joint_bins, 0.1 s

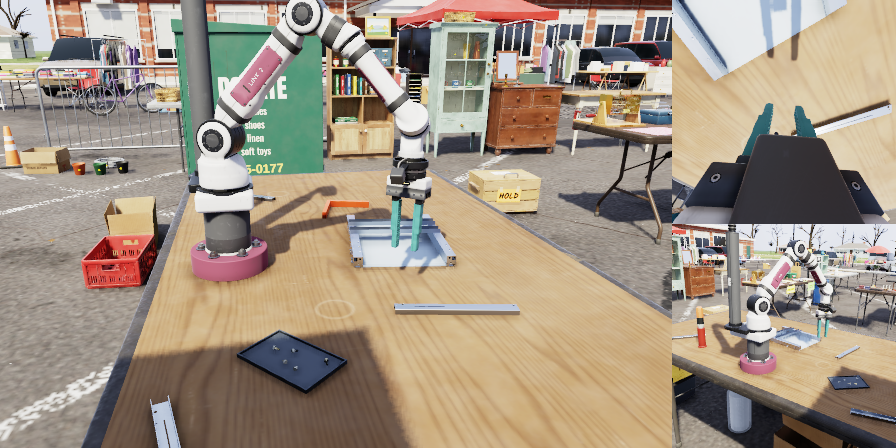R joints 22 33 106 -17 49 -82, 358 -160 90, -4 -4 -100, 76 -64 -1, 31. Camera 49 -1078 455, 17 93 -32, 98 -18 0

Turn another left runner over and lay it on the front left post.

136 130 126 130 127 142 99
